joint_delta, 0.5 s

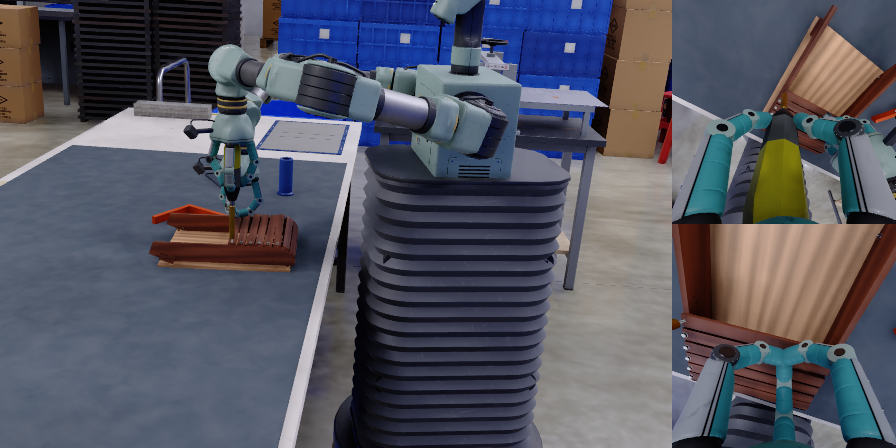R joints 95 13 -104 85 -107 86 -24, 527 5 72, 1 10 -99, -34 -94 -10, 0, tips 0 -6 132, 5 2 132, -6 4 132. L joints 107 28 -100 89 -108 106 -9, 536 137 194, 0 -2 -100, 82 -57 1, 27, tips 0 20 144, 19 -12 145, -18 -11 144. Torso joints 273. Base. Camera 491 1696 652, -11 -94 -33, -99 10 5

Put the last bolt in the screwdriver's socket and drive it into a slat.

Rt500507495i490495493m510494492 L510478487489494516500485t502480489i465521471m527511483 B500500500
